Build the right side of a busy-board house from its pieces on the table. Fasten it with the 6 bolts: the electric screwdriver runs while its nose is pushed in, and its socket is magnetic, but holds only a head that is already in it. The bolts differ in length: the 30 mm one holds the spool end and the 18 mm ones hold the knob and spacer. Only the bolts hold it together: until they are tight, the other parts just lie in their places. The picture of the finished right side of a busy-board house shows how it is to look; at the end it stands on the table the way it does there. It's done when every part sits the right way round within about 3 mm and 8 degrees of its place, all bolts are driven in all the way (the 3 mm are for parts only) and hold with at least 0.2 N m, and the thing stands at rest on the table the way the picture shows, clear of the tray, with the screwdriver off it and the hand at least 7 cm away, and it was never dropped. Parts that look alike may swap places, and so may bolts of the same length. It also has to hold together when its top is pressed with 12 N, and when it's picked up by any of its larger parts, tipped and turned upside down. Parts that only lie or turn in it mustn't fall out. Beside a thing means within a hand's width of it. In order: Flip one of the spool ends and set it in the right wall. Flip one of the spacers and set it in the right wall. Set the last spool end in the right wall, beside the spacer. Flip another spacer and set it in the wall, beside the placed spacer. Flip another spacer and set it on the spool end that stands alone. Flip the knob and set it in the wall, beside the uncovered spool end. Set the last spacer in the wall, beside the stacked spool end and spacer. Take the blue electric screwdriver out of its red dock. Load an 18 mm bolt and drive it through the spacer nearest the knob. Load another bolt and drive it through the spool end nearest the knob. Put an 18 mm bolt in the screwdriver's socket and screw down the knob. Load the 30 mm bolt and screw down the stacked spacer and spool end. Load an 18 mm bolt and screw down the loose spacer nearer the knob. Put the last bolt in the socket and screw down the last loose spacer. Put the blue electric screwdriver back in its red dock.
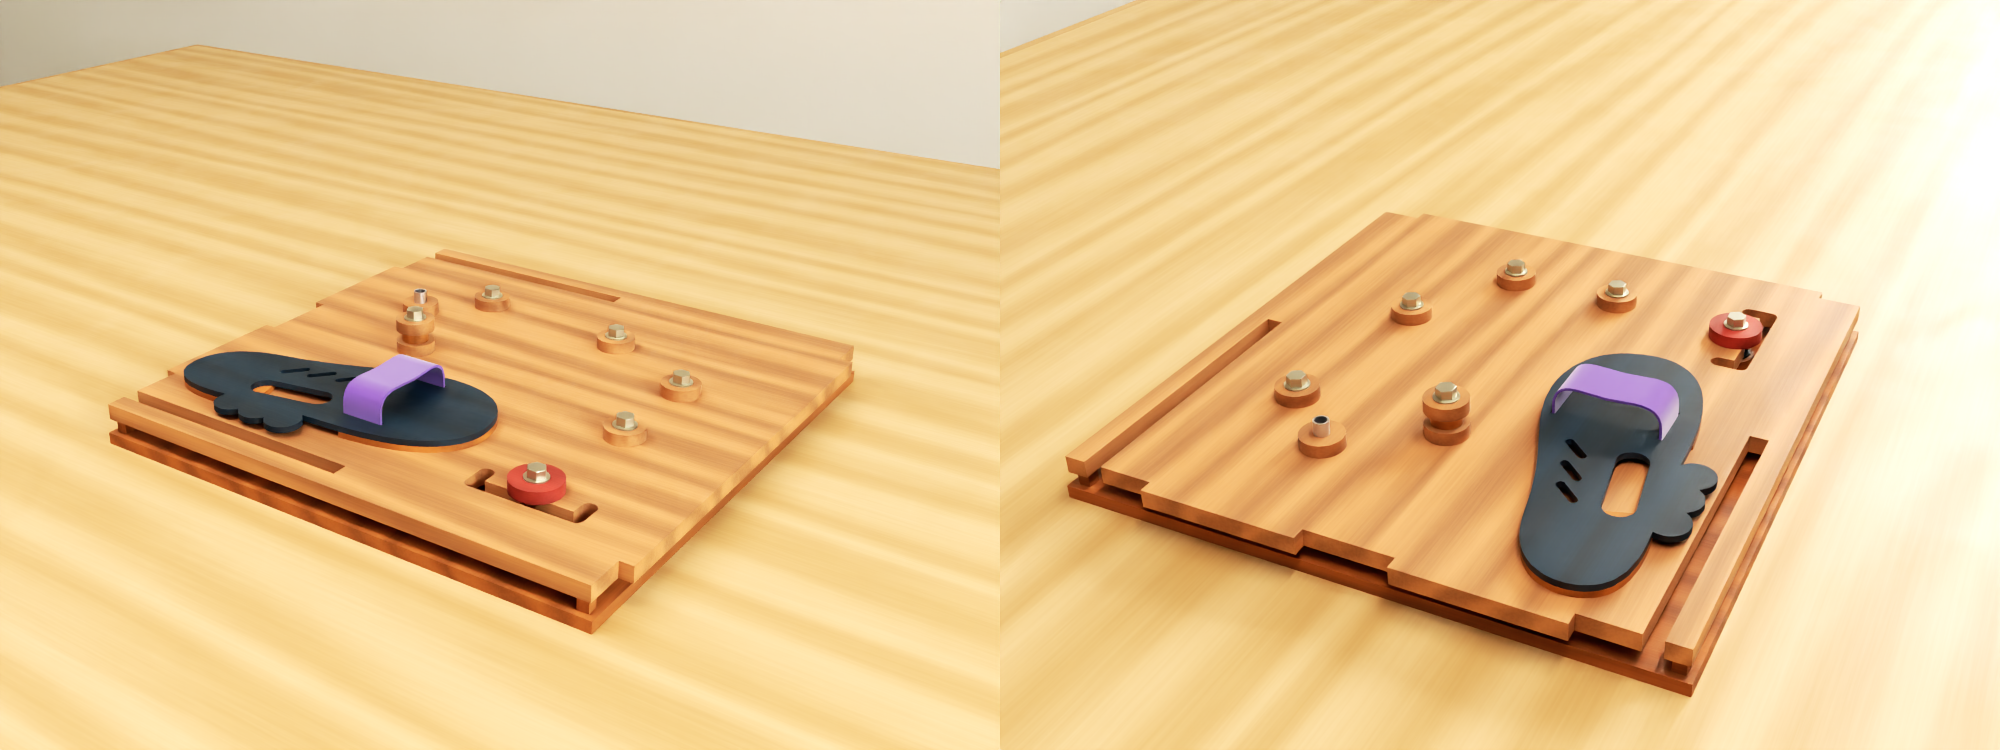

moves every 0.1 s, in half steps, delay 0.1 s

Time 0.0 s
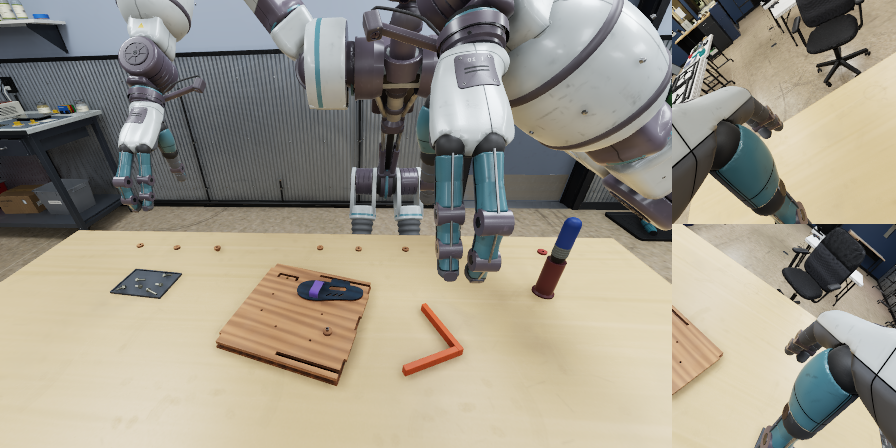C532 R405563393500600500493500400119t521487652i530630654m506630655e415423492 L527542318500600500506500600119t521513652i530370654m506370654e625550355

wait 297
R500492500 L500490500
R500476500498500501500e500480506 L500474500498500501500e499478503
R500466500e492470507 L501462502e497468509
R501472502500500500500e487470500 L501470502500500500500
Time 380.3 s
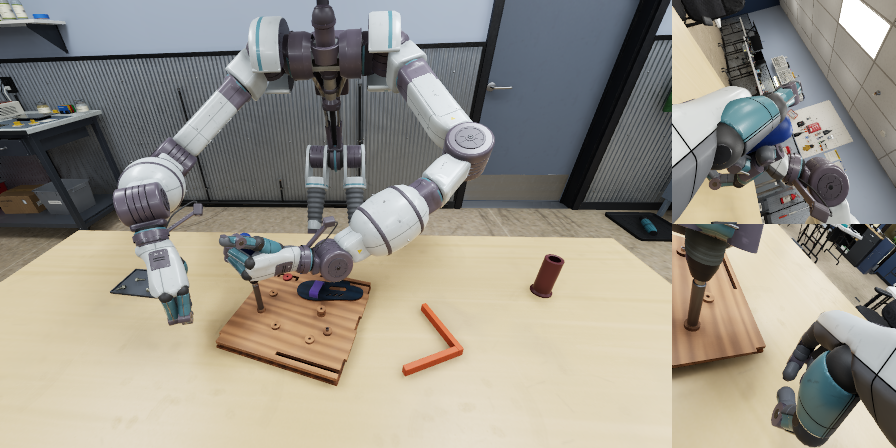C532 R414624361500600500543500410001t524543633i527574635m508554593e358580488 L436586377412466531533500594000t586383598i531457590m508458575e580564438

R486472507498502500500 L502500498
R459478519498510500500 L502472498
R434490531496516500500 L500444498
R419494540496518500500 L498428500e518472493
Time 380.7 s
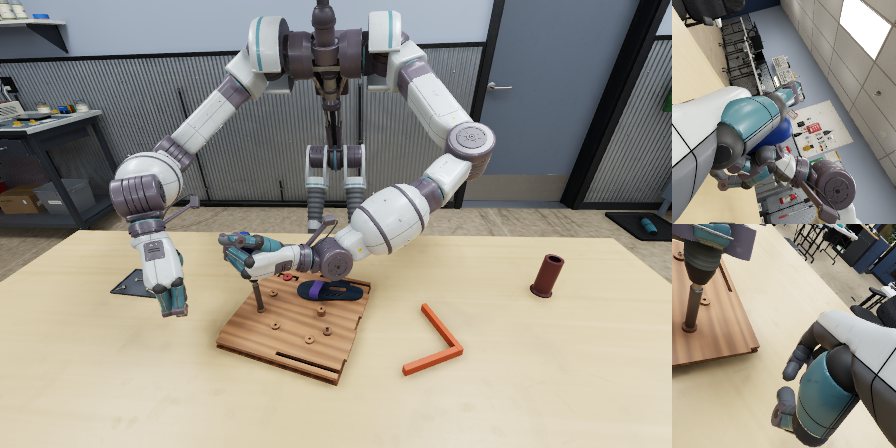C532 R408619364499600499539499408001t524543633i527574635m508554593e353578494 L436582377412465531533499594000t586383598i531457590m507458575e583562438

R413496546496520498500 L498434502
R411498547494522498500 L500450502
R411502547496522500500 L506456502500502504500
R411502545496520500500 L514448505499506510500
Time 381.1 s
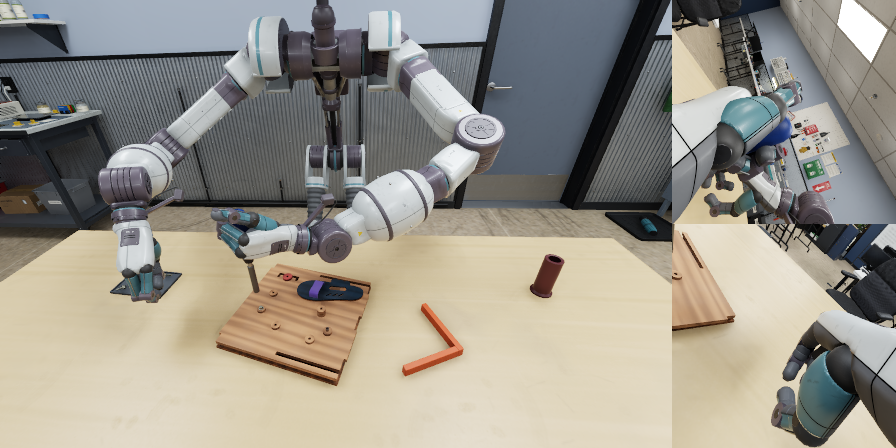C532 R389618373500600494524495403001t524543633i527574635m508554593e342574510 L436569377412464531533499594000t586383598i531457589m507458575e586558437

R411502545496520498500 L525442506499508518500
R413502544496522498500 L533438508498512524500
R413500544494522500500 L537440509498514528500e501480492
R413500540494520500500 L535438510498516528500
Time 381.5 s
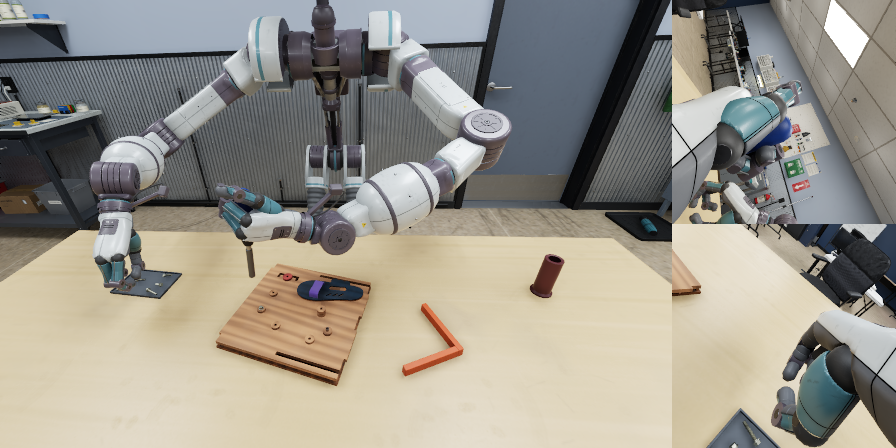C532 R370618383499600491508491401001t524543633i527574635m508554593e334568525 L442556379421451537539505592000t586383598i531457589m507458575e588554436

R411504541496520500500 L535440510498516528500
R411508541496522500500 L535438508498514530500
R423520538496518500500 L535440508498514530500
R448546526498512500500e492492531 L533444512498514526500
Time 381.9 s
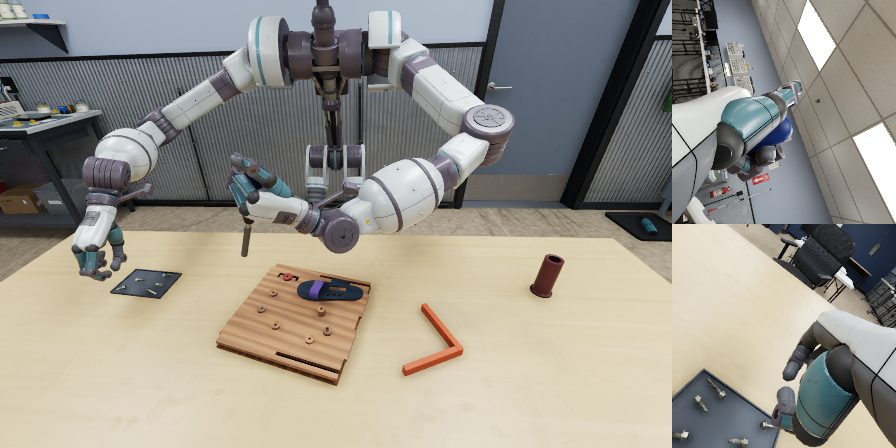C532 R351619391498599487493487401001t524543633i527574635m508554593e328561537 L451542381437436545547515587000t586383598i531457589m507458575e588553435

R473562514 L527454510498512522500
R492554507500502502500 L520466505497508516500e492496495
R500532500 L512478501499506512500
R502516500 L506488502
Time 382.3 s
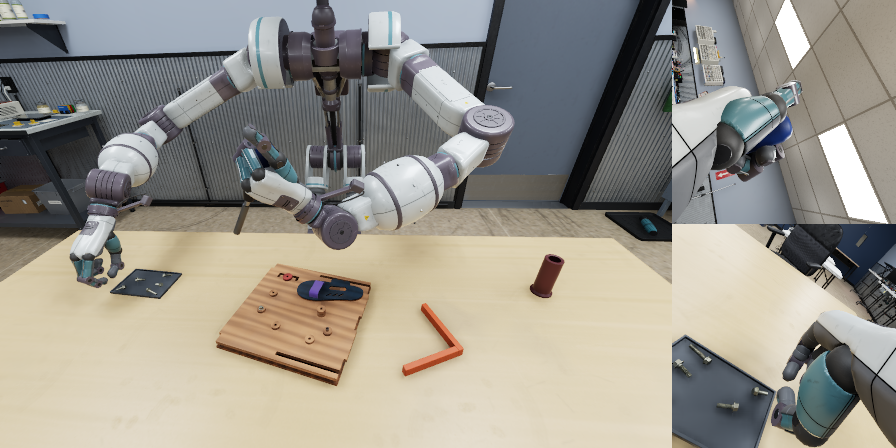C532 R345630394497599486489486402001t524543633i527574635m508554593e330564539 L457532383450429550550523583000t586383598i531457589m507458575e587552435

hold
hold
hold
hold
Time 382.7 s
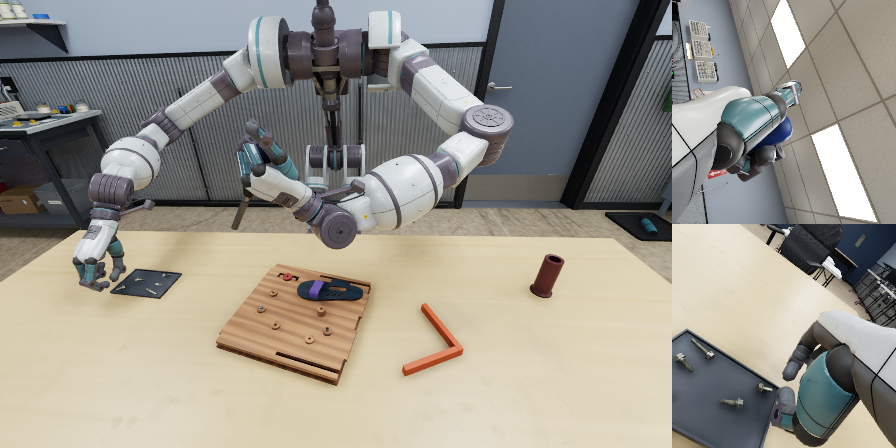C532 R345631394497599486489486402001t524543633i527574635m508554593e330564539 L457532383452428550550524583000t586383598i531457589m507458575e587553435

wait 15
R504502500
R508504499500500498500
R510506499
R508506501
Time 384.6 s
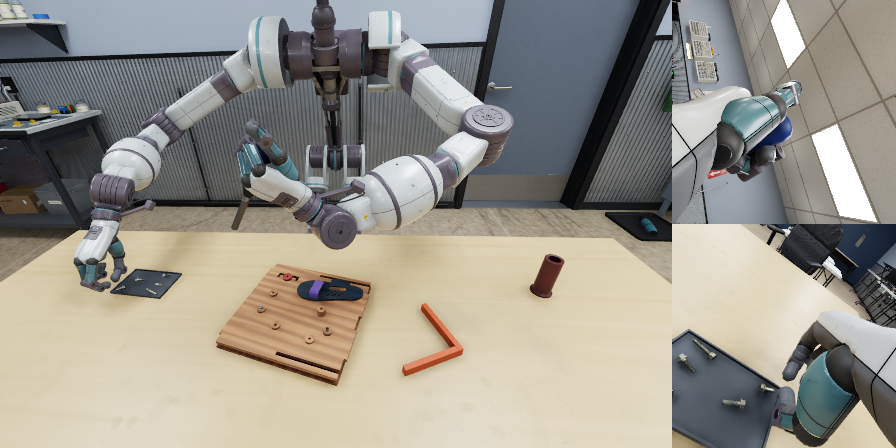C532 R346632394498599486489486402001t524543633i527574635m508554593e331565539 L457532383452428550550524583000t586383598i531457589m507458575e587553435

R508506501
R510506499
R510508499
R508508499
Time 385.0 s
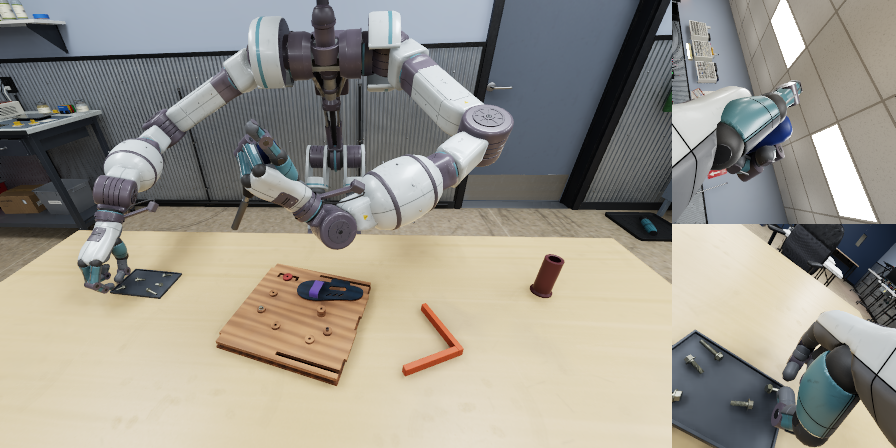C532 R349633394498599486489486402001t524543633i527574635m508554593e332567539 L457532383452428550550524583000t586383598i531457589m507458575e587553435

R504508502
R502508500
R500510500
R500510500
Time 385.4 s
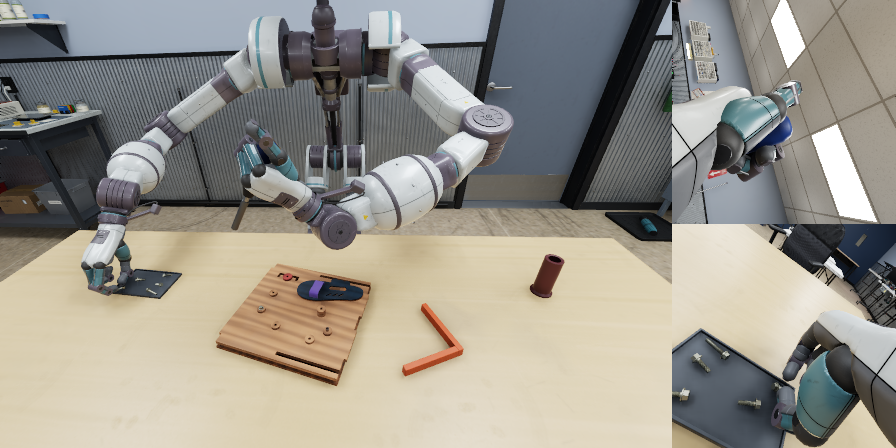C532 R349635394498599486489486402001t524543633i527574635m508554593e332568539 L457532383452428550550524583000t586383598i531457589m507458575e587553435

R500508502
R502506502
R502510502
R500512500
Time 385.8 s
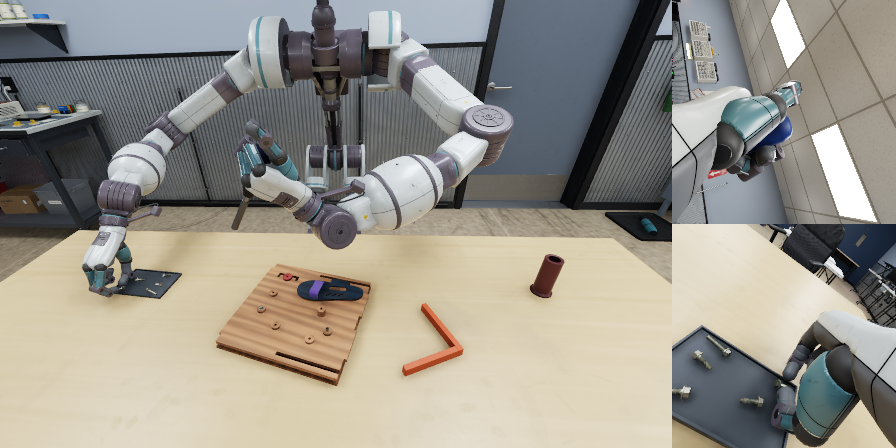C532 R349636394498599486489486402001t524543633i527574634m508554593e333569539 L457532383452428550550524583000t586383598i531457589m507458575e587553435

R500514500500500498500i500501502
R500516502
R500516502
R500502500t500499501i499502503
